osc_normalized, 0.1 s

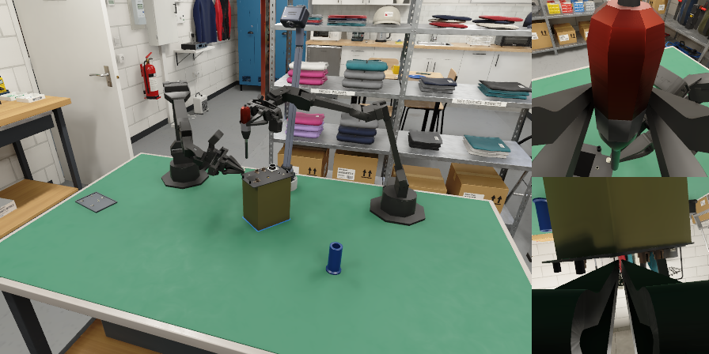R 290 -96 961, -12 94 -32, -99 -10 7, 2. L 272 -82 1134, 81 -48 -34, -50 -86 2, 33. Camera 1341 318 1507, -85 -26 -45, -29 96 0

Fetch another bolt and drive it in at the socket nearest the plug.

[0.003, 0.003, -0.002, 0.007, 0.001, -0.004, 1.00, 0.020, -0.008, 0.003, -0.013, -0.018, 0.000, 0.31]
